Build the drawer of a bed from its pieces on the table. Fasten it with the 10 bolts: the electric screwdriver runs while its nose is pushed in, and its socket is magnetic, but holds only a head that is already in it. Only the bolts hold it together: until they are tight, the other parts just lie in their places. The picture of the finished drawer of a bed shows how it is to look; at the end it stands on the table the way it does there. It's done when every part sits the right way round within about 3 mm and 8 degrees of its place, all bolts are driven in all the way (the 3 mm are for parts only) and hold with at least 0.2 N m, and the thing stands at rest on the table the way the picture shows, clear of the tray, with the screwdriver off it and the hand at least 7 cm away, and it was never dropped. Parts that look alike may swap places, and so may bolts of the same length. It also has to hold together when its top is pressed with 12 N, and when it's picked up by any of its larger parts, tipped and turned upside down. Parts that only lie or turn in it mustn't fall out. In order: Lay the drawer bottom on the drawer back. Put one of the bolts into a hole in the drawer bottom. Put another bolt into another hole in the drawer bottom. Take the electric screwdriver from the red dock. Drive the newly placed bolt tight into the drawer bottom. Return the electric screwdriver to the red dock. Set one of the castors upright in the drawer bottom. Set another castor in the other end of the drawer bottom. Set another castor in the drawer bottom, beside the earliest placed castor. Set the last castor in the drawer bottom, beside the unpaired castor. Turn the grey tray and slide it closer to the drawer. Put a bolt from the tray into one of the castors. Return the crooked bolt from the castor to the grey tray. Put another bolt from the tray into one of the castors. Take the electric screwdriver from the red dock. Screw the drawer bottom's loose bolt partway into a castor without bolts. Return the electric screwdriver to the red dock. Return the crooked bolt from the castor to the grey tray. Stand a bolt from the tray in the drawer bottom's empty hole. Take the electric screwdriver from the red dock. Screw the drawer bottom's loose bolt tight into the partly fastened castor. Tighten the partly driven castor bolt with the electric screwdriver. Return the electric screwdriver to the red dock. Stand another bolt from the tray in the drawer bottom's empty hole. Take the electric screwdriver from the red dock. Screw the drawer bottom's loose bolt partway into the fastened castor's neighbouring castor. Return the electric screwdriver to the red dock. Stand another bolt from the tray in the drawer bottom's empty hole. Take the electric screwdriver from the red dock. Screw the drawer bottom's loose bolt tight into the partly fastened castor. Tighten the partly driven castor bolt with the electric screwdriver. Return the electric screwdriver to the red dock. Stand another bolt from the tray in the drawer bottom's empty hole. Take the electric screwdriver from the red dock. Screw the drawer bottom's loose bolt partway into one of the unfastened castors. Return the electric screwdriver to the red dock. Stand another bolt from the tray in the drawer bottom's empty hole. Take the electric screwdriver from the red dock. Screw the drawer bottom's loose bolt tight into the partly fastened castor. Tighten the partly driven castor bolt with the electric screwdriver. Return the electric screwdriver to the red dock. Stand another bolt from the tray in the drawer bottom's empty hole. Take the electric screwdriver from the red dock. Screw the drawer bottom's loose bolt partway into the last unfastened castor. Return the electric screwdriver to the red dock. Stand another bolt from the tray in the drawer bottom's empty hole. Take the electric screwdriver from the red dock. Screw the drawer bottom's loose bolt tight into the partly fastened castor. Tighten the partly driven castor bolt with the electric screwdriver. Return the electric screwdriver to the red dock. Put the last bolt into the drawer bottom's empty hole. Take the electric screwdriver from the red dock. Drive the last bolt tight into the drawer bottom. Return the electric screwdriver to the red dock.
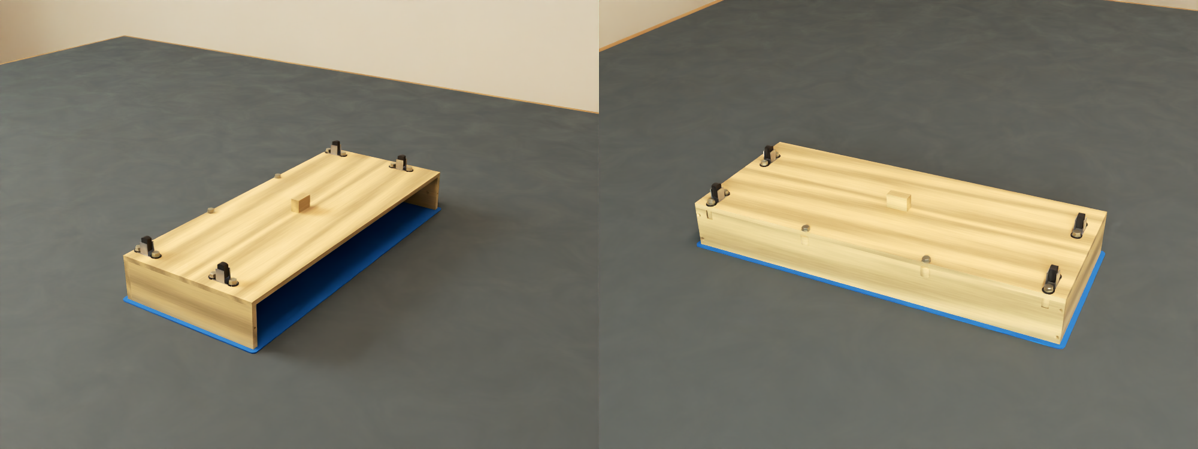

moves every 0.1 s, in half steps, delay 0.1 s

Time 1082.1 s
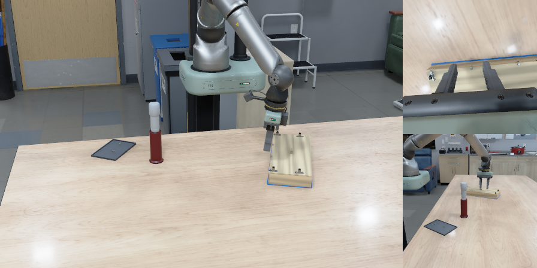C523 R545672630488599502519501598053e507555682

R419454518500504497500
R415458516499504496500
R413458514499506496500
R411460514500506497500e439466542
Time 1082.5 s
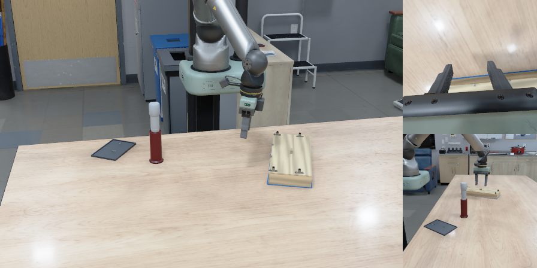C523 R527662634491600501522501597060e493544690

R409464515500506497500
R409464515502504496500
R412462516502504496500
R412462519499506496500e453472549
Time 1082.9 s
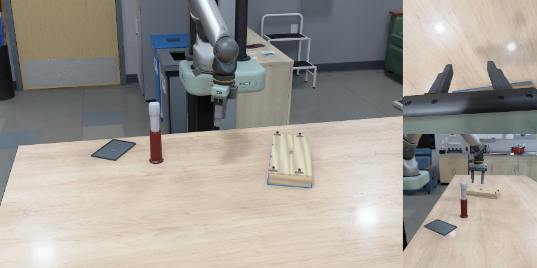C523 R507654637494600502526500597060e481538700

R410460517499506496500
R409460515500506497500
R411462514500504497500e463482549
R412462519499504496500
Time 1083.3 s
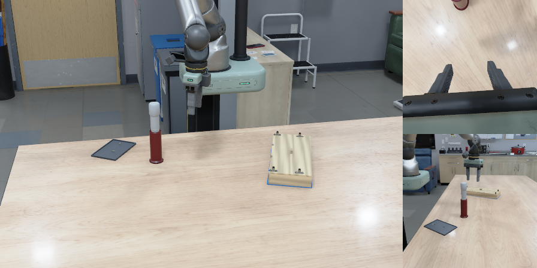C523 R489646640496600501530500596060e474533709

R412464519499506496500
R415466516499506498500e470490543
R419470515499504498500
R427478516
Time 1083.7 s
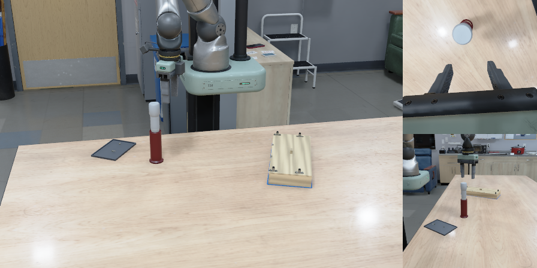C523 R468637644499600500533500594060e465530721

R446490510
R467504507
R480510504
hold
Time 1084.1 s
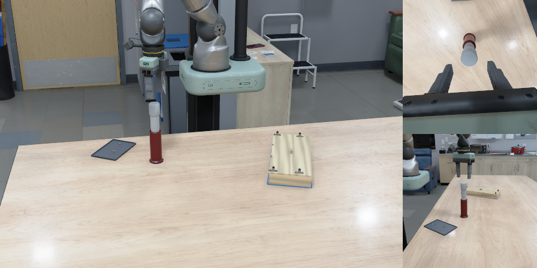C523 R459637646500600500533500594060e463530723

hold
hold
hold
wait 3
R500502500500502500496
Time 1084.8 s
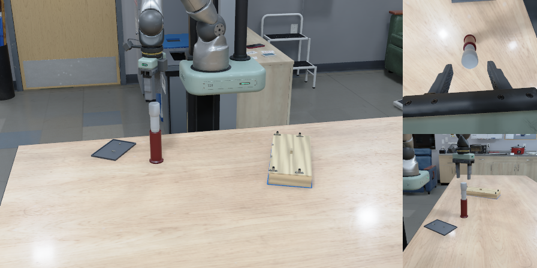C523 R459637646499600500534500594060e463531723

R501516502
R501536502
R500556503e479524481
R498572504
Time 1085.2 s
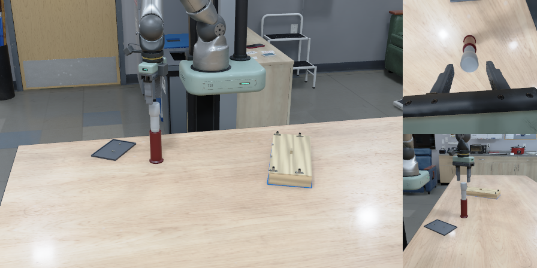C523 R459642646499600500534500594056e462532721

R498572501
R503562497
R502548499
R502534499
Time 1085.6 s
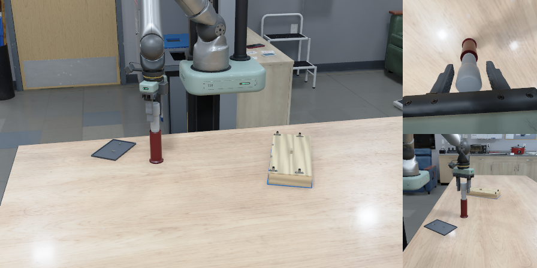C523 R459658646499600500534500594056e458539714

R502518499
R500506500
hold
R500500500500500500460
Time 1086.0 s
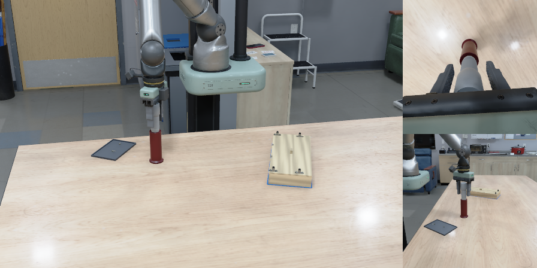C523 R459661646499600500534500594056e458541713

R500500500500500500460
R500500500500500500460
hold
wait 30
R500486500
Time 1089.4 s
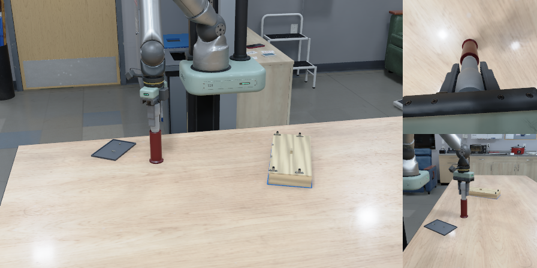C523 R459661646499600500534501594035e458540713

R500464500e498488517
R499436498
R497418500
R500408500
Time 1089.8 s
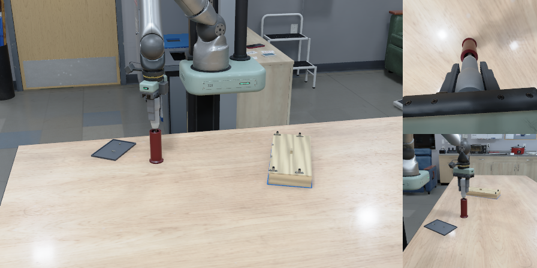C523 R459651646499600500534500594035e459535719

R502402499
R519412495e523472528
R543432493502498499500
R569464490
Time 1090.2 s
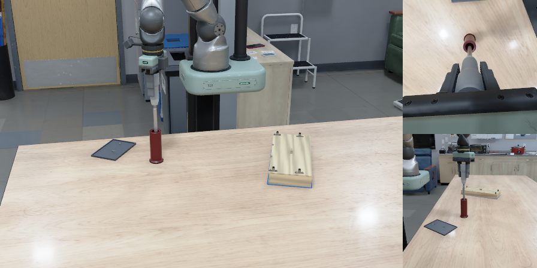C523 R461633646499600500534500594035e464529724

R592490486500498500500
R601506484500498500500
R601508481500496500500e528502471
R600512480
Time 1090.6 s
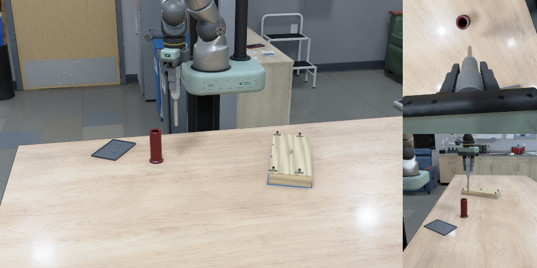C523 R482630642499600501532500595035e473527720

R598514481500498500500
R597514482500496500500e528510464
R595514484
R594516482499498498500
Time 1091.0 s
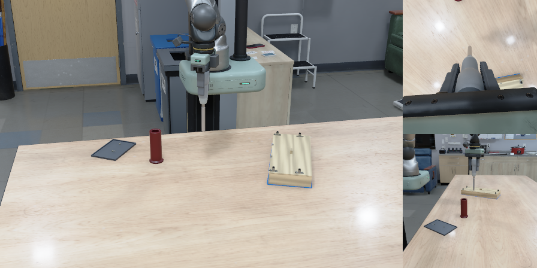C523 R504633639499600501530500595035e480529712

R596518481499498498500
R596520481500496500500e534524454
R596520481
R594520482500498500500
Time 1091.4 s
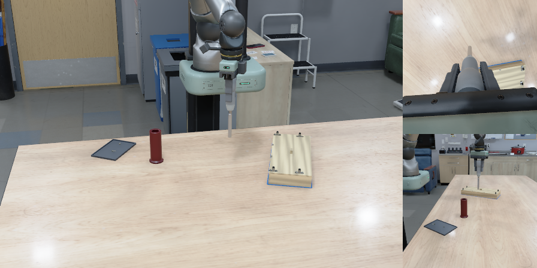C523 R525638635499600501528499596035e488534702

R591520485499496498500e542526460
R581520485
R568522488
R549524493
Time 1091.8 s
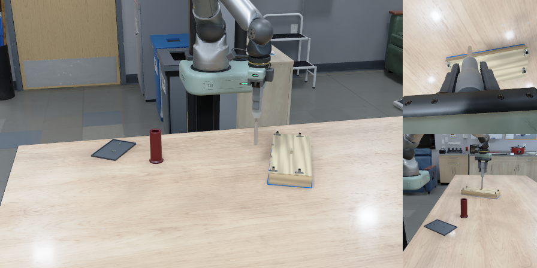C523 R544642631500600500526500597035e498540694

R529524497e515520480
R513516497
R504506499
hold
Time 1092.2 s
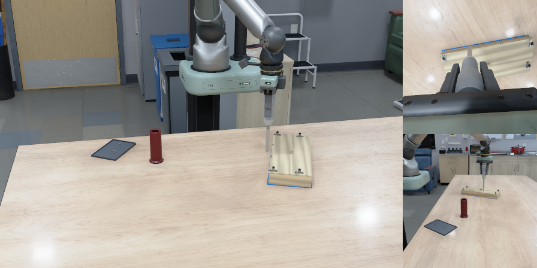C523 R550647630500600500526500597035e500543691

hold
hold
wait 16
R507502496
R515508496
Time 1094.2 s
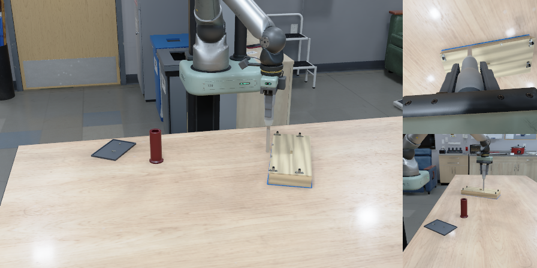C523 R550647630500600500526500597035e500543691

R515510496
R509508495
R505506496
hold
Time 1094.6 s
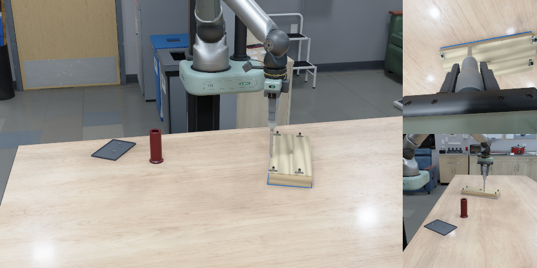C523 R553650629500600500526500597035e502545689

R500500500
R500502500
hold
R500502500500498500500
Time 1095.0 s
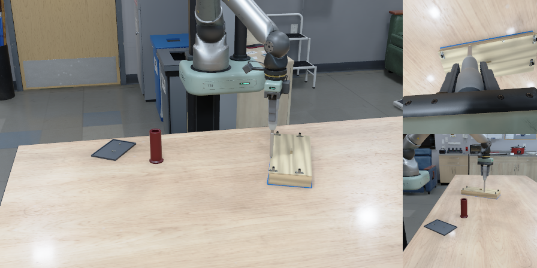C523 R553650629500600500526500597035e502545689

R500502500500480503500
R501502502500460503500
R500502500501450502500e484512490
R500502500500448500500
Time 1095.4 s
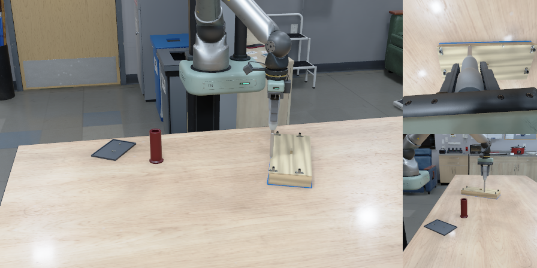C523 R553650629499600500501500600035e501546688

R502502499500450500500
R504502499500450500500
R503502503502448499500e482516491
R499502506502448499500
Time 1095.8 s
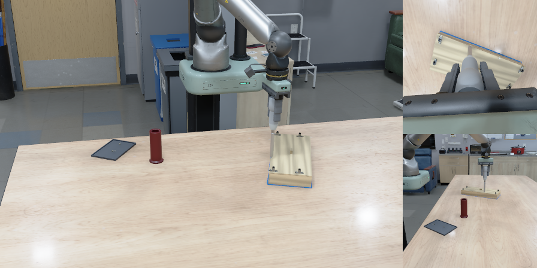C523 R553650629499600500463500593035e497549686

R497502503500448500500
R497500500500450500500
R497496497500450500500e482516491
R499496496500450500500
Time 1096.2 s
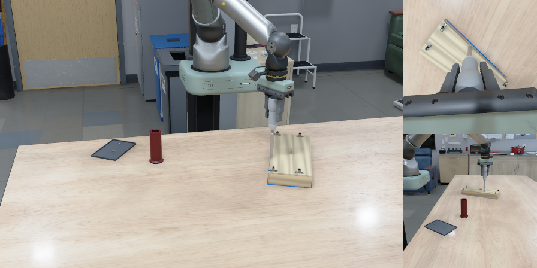C523 R553650629500600499430500571035e494551685

R502498496501450502500
R504498499500450500500
R501500502498448501500
R500498503497452500500e483512496
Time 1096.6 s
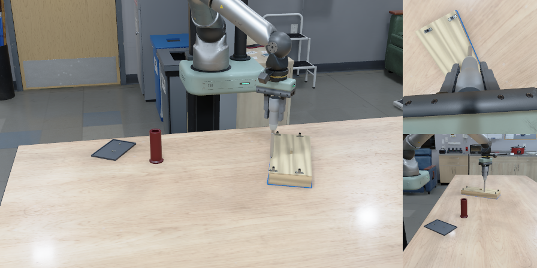C523 R553650629499600500408499539035e492554684

R498500501499470498500
hold
R500500500500498500500
hold
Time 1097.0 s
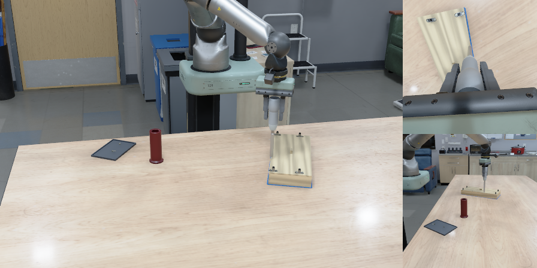C523 R553651629500600499404500526035e489556683

hold
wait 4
R500498500500492500500
R500498500500464500500
R500498500500438500500
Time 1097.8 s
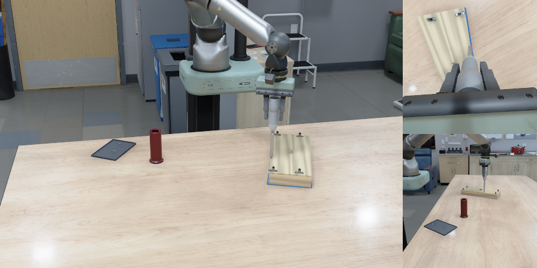C523 R553651629500600499402500520035e489556683

R502498499500430500500
R502498499500434500500e485520491
R500498500500444500500
R500496500500458500500
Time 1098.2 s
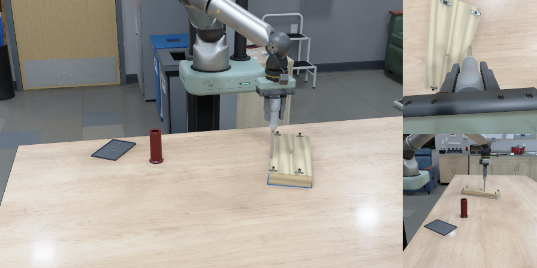C523 R553650629500600500405500470035e486560681

R501494502500470500500
R500494500500480500500
R500492500500490500500
R500490500
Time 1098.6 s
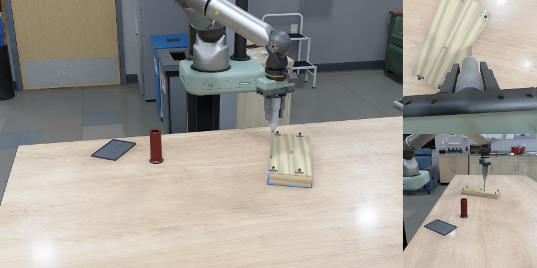C523 R553650629500600500413500451035e485560681

R502486499
R503484497
R503486495
R504490492e500506497
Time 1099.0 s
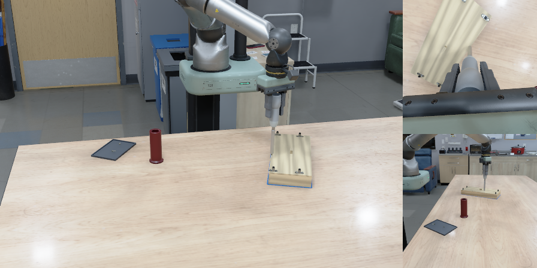C523 R553647629500600500413500450035e486559682

R505492491
R504494492
hold
hold
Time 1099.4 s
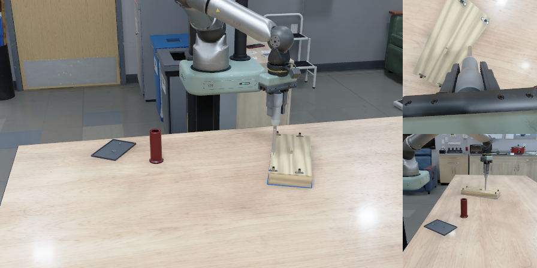C523 R554646627500600500413500450035e486560681

hold
hold
hold
hold
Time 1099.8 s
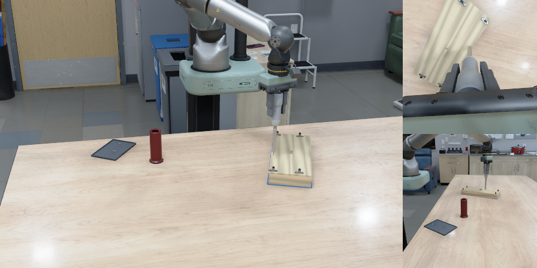C523 R554646627500600500413500450035e486560681

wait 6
R501494502
R509484511500502500500
R519474523498508501500
R531474537497518503500
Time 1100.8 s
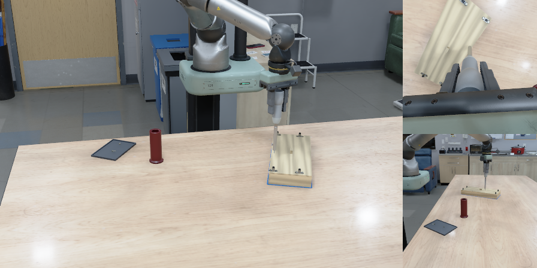C523 R556643629500600499412499453035e487558682

R539482551498524504500
R547490560498528504500e531470513
R552494563498532504500
R555498564501534504500
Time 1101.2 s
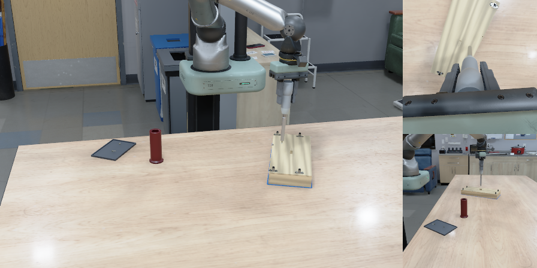C523 R565640640497600497405496469035e492552685

R557500562501532504500
R555500561499532506500e550484508
R552500560499532506500
R550504557501530504500
